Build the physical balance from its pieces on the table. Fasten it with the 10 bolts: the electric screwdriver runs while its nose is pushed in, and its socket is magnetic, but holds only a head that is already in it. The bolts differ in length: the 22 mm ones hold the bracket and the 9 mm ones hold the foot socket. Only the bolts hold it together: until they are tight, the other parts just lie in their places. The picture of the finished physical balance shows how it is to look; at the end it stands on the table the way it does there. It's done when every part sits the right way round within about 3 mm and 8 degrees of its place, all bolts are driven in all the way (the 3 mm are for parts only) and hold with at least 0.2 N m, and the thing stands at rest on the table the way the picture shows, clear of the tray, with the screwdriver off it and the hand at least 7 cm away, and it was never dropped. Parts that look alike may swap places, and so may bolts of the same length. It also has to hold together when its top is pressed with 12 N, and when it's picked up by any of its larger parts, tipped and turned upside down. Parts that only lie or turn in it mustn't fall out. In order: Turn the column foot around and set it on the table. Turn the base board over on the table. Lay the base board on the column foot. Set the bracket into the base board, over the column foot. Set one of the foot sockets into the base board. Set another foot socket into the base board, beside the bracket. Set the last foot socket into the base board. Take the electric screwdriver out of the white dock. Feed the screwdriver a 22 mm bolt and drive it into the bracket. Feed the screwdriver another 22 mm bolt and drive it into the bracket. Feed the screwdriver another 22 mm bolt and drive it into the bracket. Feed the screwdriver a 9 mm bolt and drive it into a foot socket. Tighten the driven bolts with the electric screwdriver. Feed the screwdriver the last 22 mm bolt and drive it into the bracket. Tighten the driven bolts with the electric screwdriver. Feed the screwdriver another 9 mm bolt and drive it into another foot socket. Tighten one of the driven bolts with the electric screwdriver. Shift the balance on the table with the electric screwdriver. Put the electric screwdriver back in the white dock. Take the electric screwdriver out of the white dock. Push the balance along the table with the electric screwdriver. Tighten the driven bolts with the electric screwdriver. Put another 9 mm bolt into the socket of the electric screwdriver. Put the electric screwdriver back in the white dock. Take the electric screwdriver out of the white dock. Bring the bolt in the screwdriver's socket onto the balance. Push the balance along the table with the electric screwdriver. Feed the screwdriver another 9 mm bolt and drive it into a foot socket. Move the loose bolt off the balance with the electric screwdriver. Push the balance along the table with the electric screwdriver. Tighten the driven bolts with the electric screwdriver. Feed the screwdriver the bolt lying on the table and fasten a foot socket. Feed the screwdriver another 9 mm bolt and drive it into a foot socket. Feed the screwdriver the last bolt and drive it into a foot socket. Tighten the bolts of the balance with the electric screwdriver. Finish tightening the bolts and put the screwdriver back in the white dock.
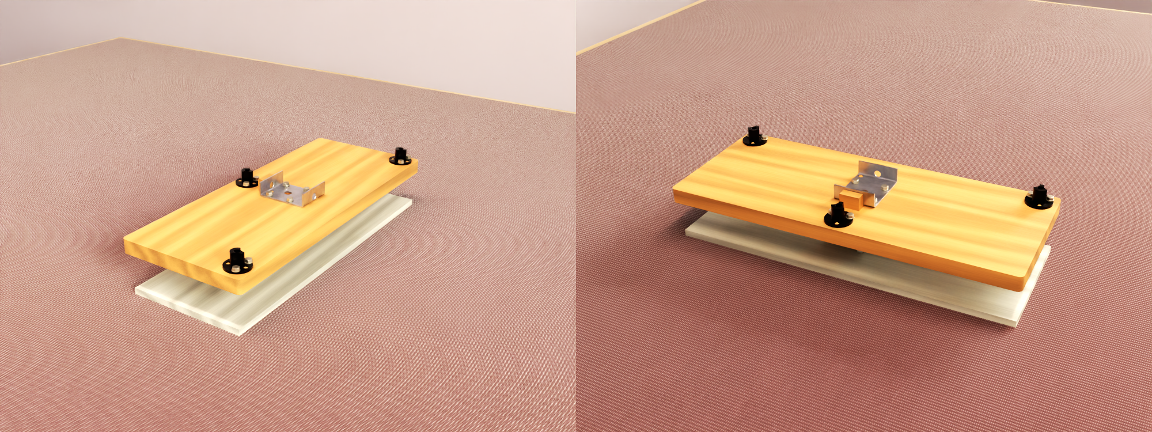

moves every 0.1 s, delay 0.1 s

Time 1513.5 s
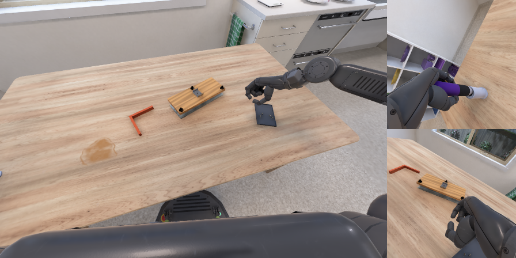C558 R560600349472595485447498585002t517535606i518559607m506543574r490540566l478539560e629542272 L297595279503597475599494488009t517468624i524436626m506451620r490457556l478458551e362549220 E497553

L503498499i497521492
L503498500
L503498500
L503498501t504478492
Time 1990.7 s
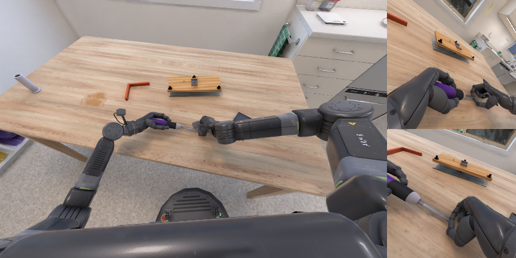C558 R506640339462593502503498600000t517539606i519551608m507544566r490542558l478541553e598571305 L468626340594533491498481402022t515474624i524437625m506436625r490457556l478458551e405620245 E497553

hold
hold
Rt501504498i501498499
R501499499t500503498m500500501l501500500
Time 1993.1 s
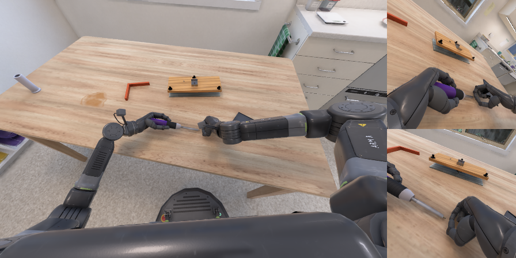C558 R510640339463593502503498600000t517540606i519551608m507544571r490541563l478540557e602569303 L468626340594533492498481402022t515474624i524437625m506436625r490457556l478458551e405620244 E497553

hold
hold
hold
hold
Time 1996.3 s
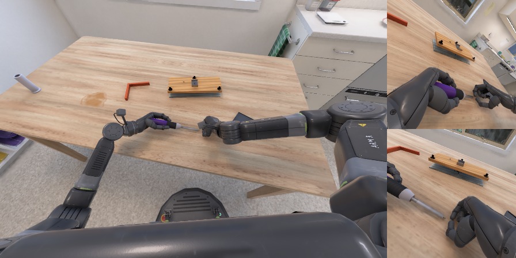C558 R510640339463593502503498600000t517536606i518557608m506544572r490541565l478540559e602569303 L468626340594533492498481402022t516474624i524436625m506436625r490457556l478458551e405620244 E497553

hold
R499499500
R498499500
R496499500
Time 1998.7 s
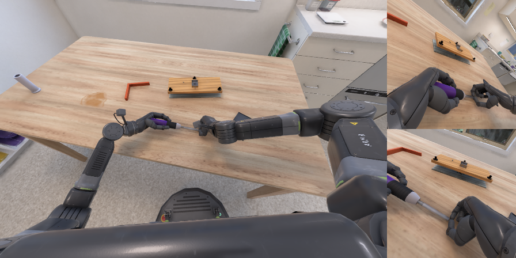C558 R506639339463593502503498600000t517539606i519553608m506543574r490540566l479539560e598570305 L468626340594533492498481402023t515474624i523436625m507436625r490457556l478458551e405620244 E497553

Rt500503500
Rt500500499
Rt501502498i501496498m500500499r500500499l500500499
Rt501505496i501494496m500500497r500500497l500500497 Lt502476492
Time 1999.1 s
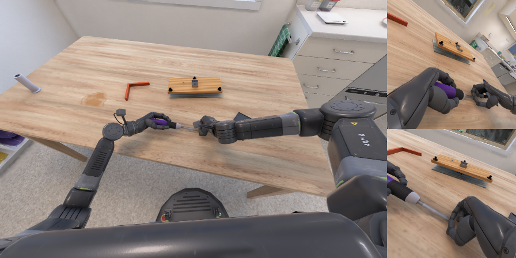C558 R506639339463593502503498600000t517540606i519553608m506543574r490540566l479540560e598570305 L468626340594533492498481402023t515474624i523436625m507436625r490457556l478458551e405620244 E497553

Rm500500497l501500497
Rm500500497r500500497
Ri501495498m500500497r500500497l501500498
Rm500500497l500500498
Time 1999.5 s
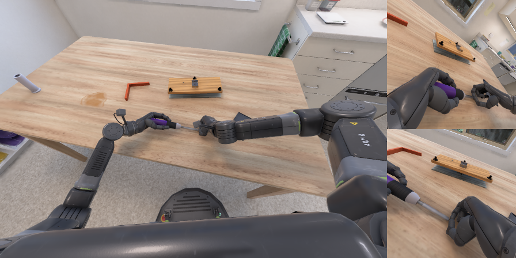C558 R506639339463593502503498600000t518540605i519551607m506543570r491540562l479540557e598570305 L468626340594533492498481402023t515474624i523436625m507436625r490457556l478458551e405620244 E497553

Rm500500497r499500497l500500498
Rt501506498m500500497r499500497l500500498
Rm500500497l500501498
Rm500500497r500501498l500501498
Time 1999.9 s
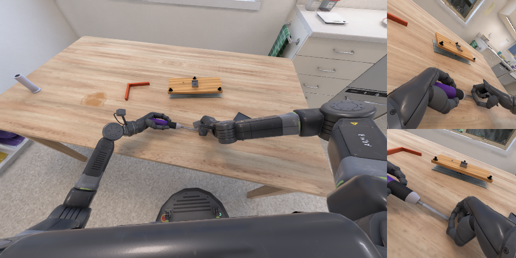C558 R506639339463593502503498600000t518540606i520551607m506544566r490540559l479540554e598570305 L468626340594533492498481402023t515474624i523436625m507436625r490457556l478458551e405620244 E497553

Ri501495497r500501498l500501498
Rm500501498
Rr500501499l500501499
Rm500501499l500501499
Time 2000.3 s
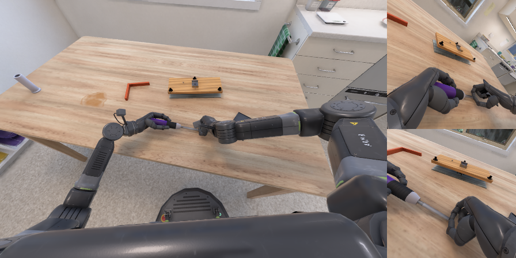C558 R506639339463593502503498600000t518541606i520551607m506544563r490541557l478541552e598570305 L468626340594533492498481402023t515474624i523436625m507436625r490457556l478458551e405620244 E497553

Rr500502499
hold
hold
hold
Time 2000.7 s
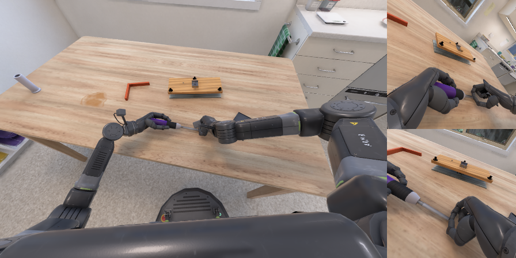C558 R506639339463593502503498600000t518541606i520551607m506545563r490543556l478542551e598570305 L468626340594533492498481402023t515474624i523436625m507436625r490457556l478458551e405620244 E497553

hold
hold
hold
hold
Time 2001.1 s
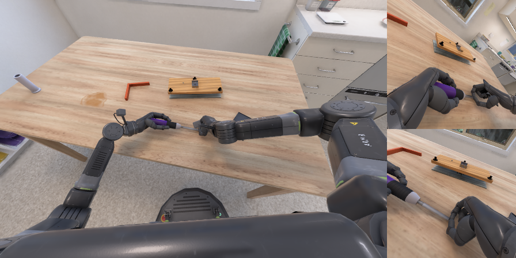C558 R506639339463593502503498600000t518541606i520551607m506545563r490543556l478542551e598570305 L468626340594533492498481402023t515474624i523436625m507436625r490457556l478458551e405620244 E497553

hold
hold
hold
hold
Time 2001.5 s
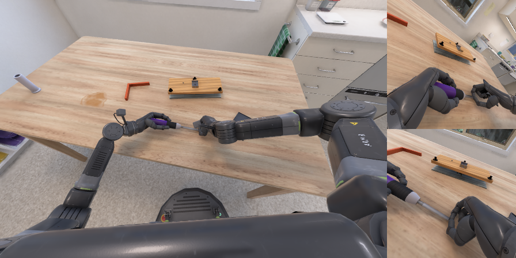C558 R506639339463593502503498600000t518541606i520551607m506545563r490543556l478542551e598570305 L468626340594533492498481402023t515474624i523436625m507436625r490457556l478458551e405620244 E497553

hold
hold
hold
hold
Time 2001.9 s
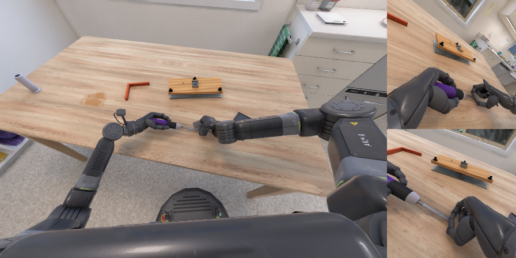C558 R506639339463593502503498600000t518541606i520551607m506545563r490543556l478542551e598570305 L468626340594533492498481402023t515474624i523436625m507436625r490457556l478458551e405620244 E497553

hold
hold
hold
hold
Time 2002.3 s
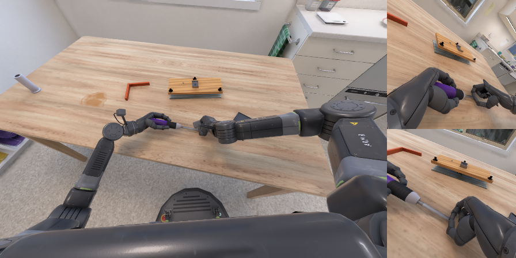C558 R506639339463593502503498600000t518541606i520551607m506545563r490543556l478542551e598570305 L468626340594533492498481402023t515474624i523436625m507436625r490457556l478458551e405620244 E497553

hold
hold
hold
Rt500504498i500496498m500500501r500500501l500499501
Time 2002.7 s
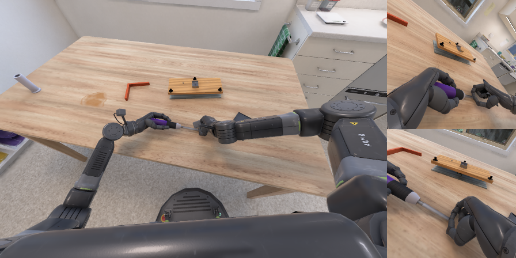C558 R506639339463593502503498600000t518541606i520551607m506545563r490543556l478542551e598570305 L468626340594533492498481402023t515474624i523436625m507436625r490457556l478458551e405620244 E497553

Rt500500499i500502499m500499506r500497503
Rt500496500i499507500m500499509r500497506l501498505 Lm499510496
Rt500495501i499507501m500499506r500499505l501498507
Rt500496501m500500506r500500504
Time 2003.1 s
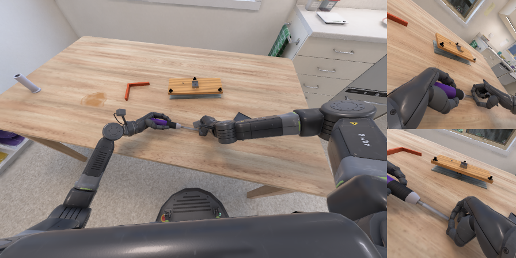C558 R506639339463593502503498600000t518537606i519557607m506543571r490540561l479539556e598570305 L468626340594533492498481402022t515474624i523436625m506436625r490457556l478458551e405620244 E497553

Rm500500502l500500504 Lm500510496
Rm500500502r500500502l500500502
R500500500m500500501r500500502 Li498511496
R499500500r500500502
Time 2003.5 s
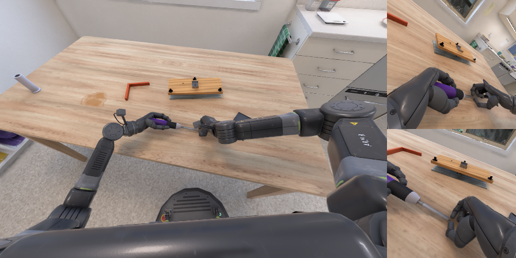C558 R506639339463593502503498600000t518536607i519559608m506543573r490540564l478539559e598570305 L468626340594533492498481402022t515474624i523436625m506436625r490457556l478458551e405620244 E497553

R499500499r500500502
R499500499
hold
hold
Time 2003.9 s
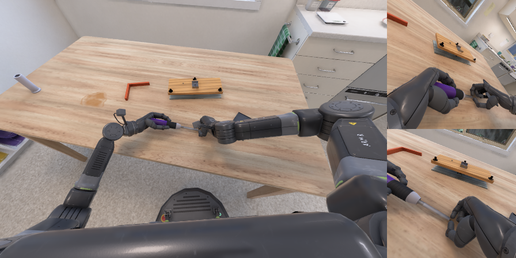C558 R506640339463593502503498600000t517536606i519559608m506543574r490540566l479539560e598571305 L468626340594533492498481402022t515474624i523436625m506436625r490457556l478458551e405620244 E497553

Rt500499500
hold
hold
hold
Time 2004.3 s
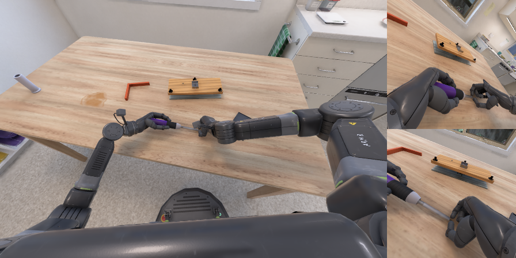C558 R506640339463593502503499600000t517536606i519558608m506543574r490540566l479539560e598571305 L468626340594533492498481402022t515474624i523436625m506436625r490457556l478458551e405620244 E497553

hold
Rt500499501
hold
Rt500502501i500496500
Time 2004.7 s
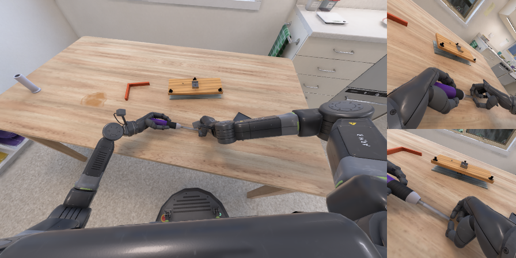C558 R506640339463593502503498600000t517535606i519558608m506543574r490540566l479539560e598571305 L468626340594533492498481402022t515474624i523436625m506436625r490457556l478458551e405620244 E497553

Rt500504501i500495500
Rt500504500i500495499
R500500500i501495499
Rt500503500
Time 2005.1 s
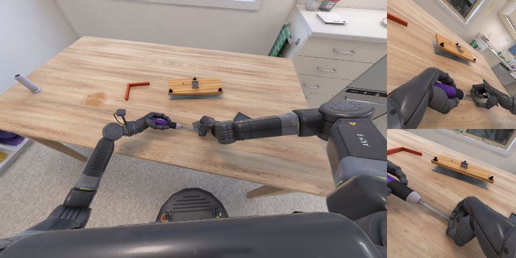C558 R506640339463593502502499600000t518539607i519554608m506543574r490540566l479539560e598571305 L468626340594533492498481402023t515474624i523436625m506436625r490457556l478458551e405620244 E497553

R500500500t500499500i500499500
Rt500501498i500498498m500500499r500500499l500500499
Rt500502498i500497498m500500497r500500497l501500497
Rt500504498i501496498
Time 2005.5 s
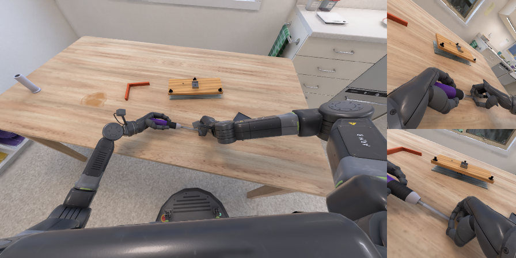C558 R506640339463593502503499600000t518539606i519552607m506543573r490540565l479539559e598571305 L468626340594533492498481402022t515474624i523436625m506436625r490457556l478458551e405620244 E497553

Rm500500497r500500497l501500497
Rt500505498i501495497m500500497r500500497
Rm500500497r500500497l500500498
Rm500500497r500500497l500500498 L499498499
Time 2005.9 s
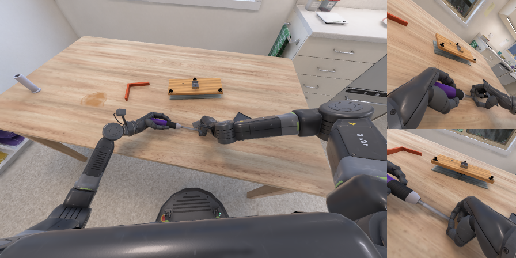C558 R506640339462593502503499600000t518539606i519552608m507543569r490540561l479539556e598571305 L468626340594533492498481402022t515474624i523436625m506436625r490457556l478458551e405620244 E497553

Rm500500497r500500497l500501498 L498498500
Rm500500497l500501498 L497497500
Rm500500497r500501498l500501498 L496496500
L494496500
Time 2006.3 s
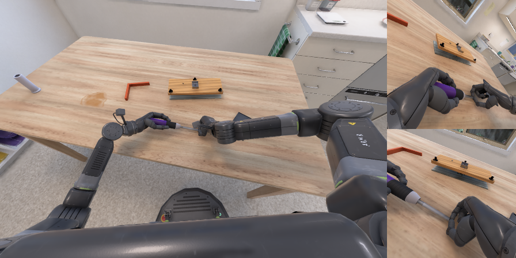C558 R506640339462593502502498600000t518539606i519552608m507544565r490540558l479540553e598571305 L467626340594533492498481402023t515474624i523436625m506436625r490457556l478458551e404620244 E497553

Rm500501498l500501499 L494495500
Ri501496498r499501499l500501499 L494495500i499510497
L494495499
Rr499502499 L493495499t502476492
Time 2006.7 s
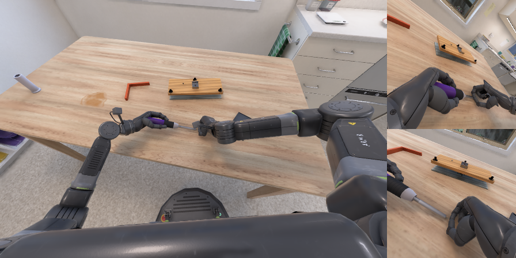C558 R506640339463593502503499600000t518540606i520550607m507544563r490541557l478541551e598571305 L465625340594534492498481402022t515474624i523436625m506436625r490457556l478458551e403619244 E497553

Rt500504498i500496498 L494495499
L496496499
Ri501496498
Rt501505498
